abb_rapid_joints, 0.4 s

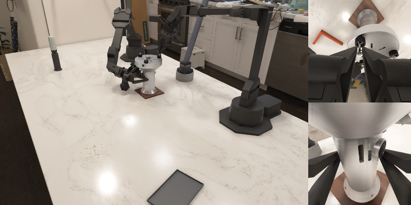R joints 46 44 86 89 79 -129, 264 35 84, -62 77 -13, 78 63 -1, 60. L joints 76 0 96 -14 61 -151, 207 52 214, 30 -33 -89, 78 63 2, 8. Camera 831 974 565, -47 -73 -49, -84 54 0
T_ROB_R: MoveAbsJ [46.5,43.8,86.1,88.9,79.5,-128.8], vmax, fine, tool0;
T_ROB_R: g_MoveTo 60.5;
T_ROB_L: MoveAbsJ [76.2,0.5,95.6,-13.9,60.7,-150.7], vmax, fine, tool0;
T_ROB_L: g_MoveTo 8.3;

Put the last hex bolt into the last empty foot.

T_ROB_R: g_MoveTo 56.3;
T_ROB_L: MoveAbsJ [76.1,0.6,96.3,-13.9,60.0,-150.9], vmax, fine, tool0;
T_ROB_L: g_MoveTo 4.0;
